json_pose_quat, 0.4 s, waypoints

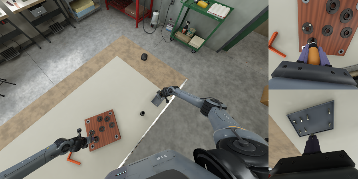R 420 -355 56, 19 9 -98, -43 90 0, 3. L 214 378 154, 1 1 -100, -3 -100 -1, 31. Base. Camera 213 -17 1023, 35 -11 -93, -30 -95 0
{"right": {"position": [0.420, -0.355, 0.056], "rotation": [0.104, -0.218, 0.970, 0.024], "gripper": 0.003}, "left": {"position": [0.214, 0.378, 0.154], "rotation": [0.003, -1.000, 0.015, -0.005], "gripper": 0.031}, "base": [0.000, 0.000, 0.000]}

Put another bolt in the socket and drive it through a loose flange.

{"right": {"position": [0.420, -0.356, 0.056], "rotation": [0.105, -0.215, 0.971, 0.024], "gripper": 0.000}, "left": {"position": [0.214, 0.377, 0.151], "rotation": [0.000, -1.000, 0.018, -0.007], "gripper": 0.000}}
